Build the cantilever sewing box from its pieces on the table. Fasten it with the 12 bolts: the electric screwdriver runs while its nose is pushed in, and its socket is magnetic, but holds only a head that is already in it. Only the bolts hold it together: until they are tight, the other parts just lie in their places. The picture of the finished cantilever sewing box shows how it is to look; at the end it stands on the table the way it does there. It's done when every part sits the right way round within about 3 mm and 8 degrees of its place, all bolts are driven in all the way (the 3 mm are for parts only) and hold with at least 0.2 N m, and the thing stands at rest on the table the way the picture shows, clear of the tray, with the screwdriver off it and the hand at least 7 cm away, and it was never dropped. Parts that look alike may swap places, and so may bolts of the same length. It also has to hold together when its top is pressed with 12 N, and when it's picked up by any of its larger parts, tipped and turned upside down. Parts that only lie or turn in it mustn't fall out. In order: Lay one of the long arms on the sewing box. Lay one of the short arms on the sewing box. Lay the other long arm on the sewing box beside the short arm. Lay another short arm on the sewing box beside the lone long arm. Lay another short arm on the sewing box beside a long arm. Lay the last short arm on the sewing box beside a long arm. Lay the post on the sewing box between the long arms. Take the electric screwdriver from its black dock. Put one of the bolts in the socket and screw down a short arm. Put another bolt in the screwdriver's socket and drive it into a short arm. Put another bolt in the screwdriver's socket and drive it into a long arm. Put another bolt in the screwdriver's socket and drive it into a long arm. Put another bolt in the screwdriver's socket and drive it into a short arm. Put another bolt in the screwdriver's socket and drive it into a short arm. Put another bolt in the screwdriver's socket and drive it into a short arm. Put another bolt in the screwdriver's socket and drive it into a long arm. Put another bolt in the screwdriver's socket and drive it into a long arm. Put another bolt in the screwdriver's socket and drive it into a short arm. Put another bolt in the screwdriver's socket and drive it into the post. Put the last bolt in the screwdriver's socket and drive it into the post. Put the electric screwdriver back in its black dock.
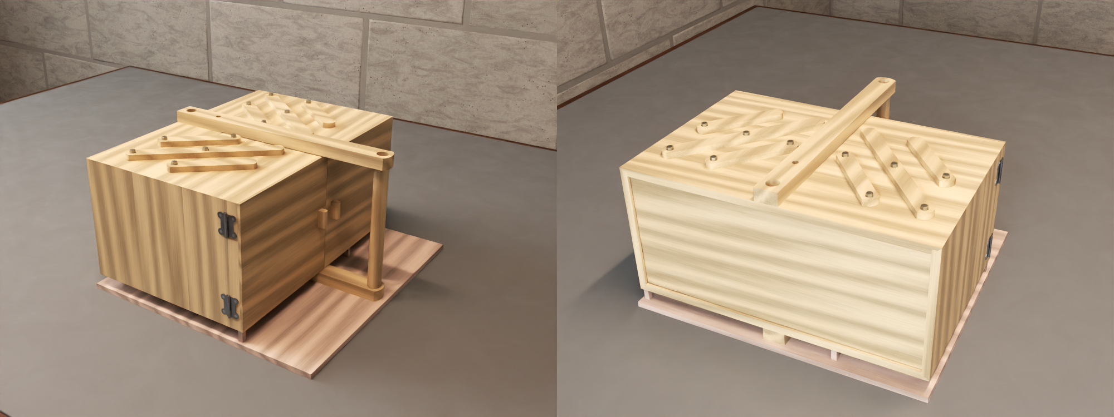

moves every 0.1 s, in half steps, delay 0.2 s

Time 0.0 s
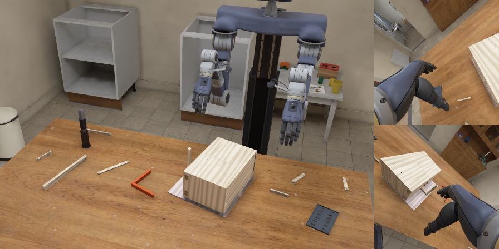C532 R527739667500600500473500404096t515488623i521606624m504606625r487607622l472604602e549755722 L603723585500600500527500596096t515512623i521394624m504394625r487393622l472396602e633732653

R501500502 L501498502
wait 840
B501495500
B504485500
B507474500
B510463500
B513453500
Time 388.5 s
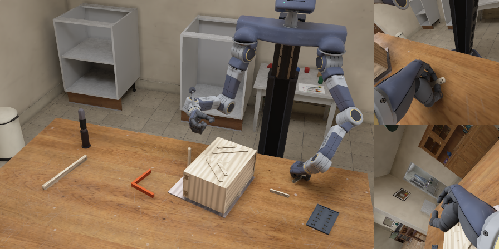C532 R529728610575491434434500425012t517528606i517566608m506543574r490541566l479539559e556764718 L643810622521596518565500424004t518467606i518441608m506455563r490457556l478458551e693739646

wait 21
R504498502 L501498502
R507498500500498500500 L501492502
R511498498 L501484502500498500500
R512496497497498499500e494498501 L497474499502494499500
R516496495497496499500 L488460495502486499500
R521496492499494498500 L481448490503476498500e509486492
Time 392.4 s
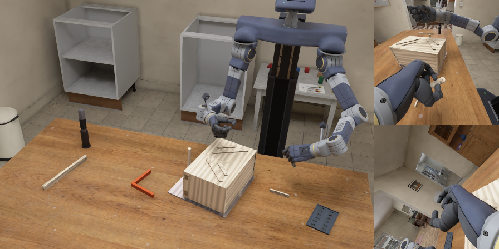C532 R557725601586482453452498412012t517528606i517566608m506543574r490541566l479539559e557764715 L620765609480578560598512517004t518467606i518441608m506455563r490457556l478458551e699736645

R549498492498490497500 L476430479537460520500e505512513
R552498493497490495500 L476436479539460519500
R551500496499490494500 L477442481540462521500
R549500497500490496500 L478446483539464524500
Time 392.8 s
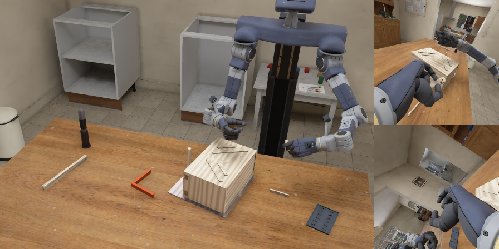C532 R568724599589478460459498409012t517528606i517566608m506543574r490541566l479539559e559763713 L613748604450554567585514551004t518467606i518441608m506455563r490457556l478458551e700739648

R546498496500490496500 L478450485537464525500
R543498498500492496500 L477454488536464526500
R538500498501494497500 L476456491533464529500e494540541
R534500499499494498500 L476458491531464533500
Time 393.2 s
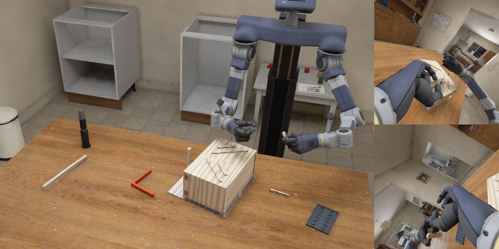C532 R579724598591475467466499406012t517528606i517566608m506543574r490541566l479539559e561763712 L607735600424523561564508576004t518467606i518441608m506455563r490457556l478458551e699746655

R528500500499494498500 L474460492527466535500
R522500501501494497500 L475464493525468534500
R517500502 L479470496517474529500
R515500503500498500500 L487476498511480523500
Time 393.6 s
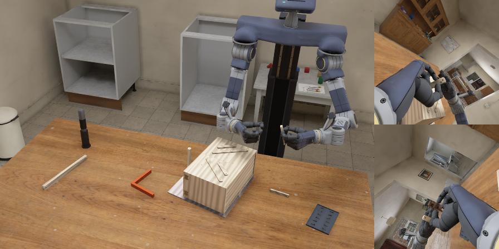C532 R586724597592473472471500404012t517528606i517566608m506543574r490541566l479539559e561763711 L601725596409490541541502591004t518467606i518441608m506455563r490457556l478458551e695755665

R511498503500498500500 L493486500506488515500
L497492502505494509500
L499496503502496503500
L499498503
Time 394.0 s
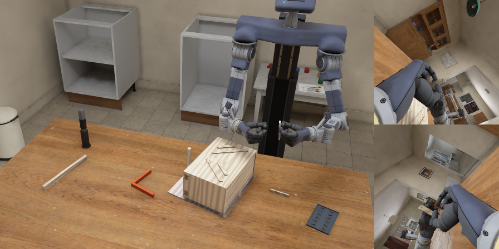C532 R589725598592472473472500404012t517528606i517566608m506543574r490541566l479539559e562763710 L598720595407474528529500596004t518467606i518441608m506455563r490457556l478458551e692759669

hold
hold
hold
hold
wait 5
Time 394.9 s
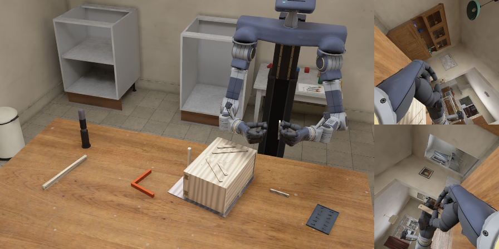C532 R589724597592472473472500404012t517528606i517566608m506543574r490541566l479539559e562763710 L598719595407472526527499596004t518467606i518441608m506455563r490457556l478458551e691759670

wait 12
R505500501
R512500500501498497500
R521500497501496495500
R533498493503496494500
R537500492503496494500
R534500494501496495500
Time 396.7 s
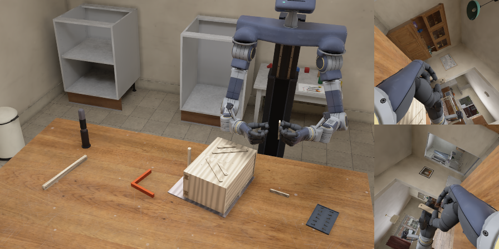C532 R592725597592470475474502403012t517528606i517566608m506543574r490541566l479539559e562763709 L598719595407472526527499596004t518467606i518441608m506455563r490457556l478458551e691759670

R525498495501498497500e495496491
R519498496
R513498499
R512498500
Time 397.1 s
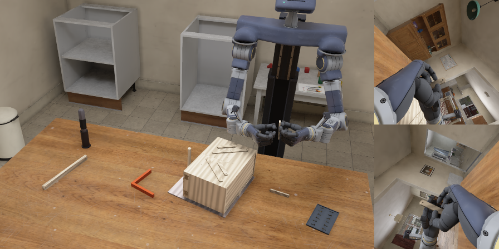C532 R599724595592468477477504403012t517528606i517566608m506543574r490541566l479539559e563763708 L598719595407472526527499596004t518467606i518441608m506455563r490457556l478458551e691759670

R507498500
hold
hold
hold
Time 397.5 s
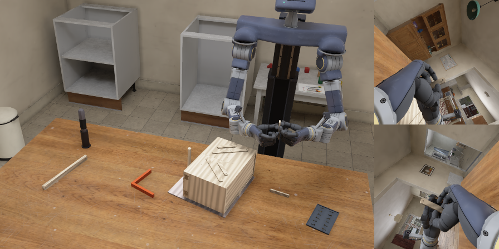C532 R601724594592468477477504403012t517528606i517566608m506543574r490541566l479539559e563762707 L598719595407472526527499596004t518467606i518441608m506455563r490457556l478458551e691759670

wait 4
Rt500505500i500495500
hold
Ri500495500
Ri500495500
Rt500501500
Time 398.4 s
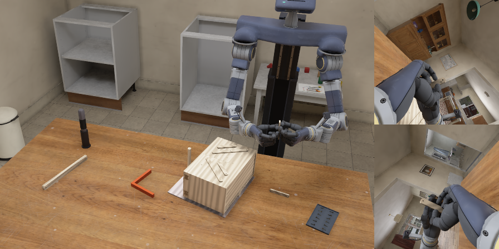C532 R601724594592468476476504403007t517531606i518562608m507543574r490541566l479539559e563762707 L598719595407472526527499596004t518467606i518441608m506455563r490457556l478458551e691759670

Rt500502500i500499500
Rt501501499i501497498
Rt501504497i501494496m500500498r500500498l500500498
Rt501508495i502490494m500500497r500500497
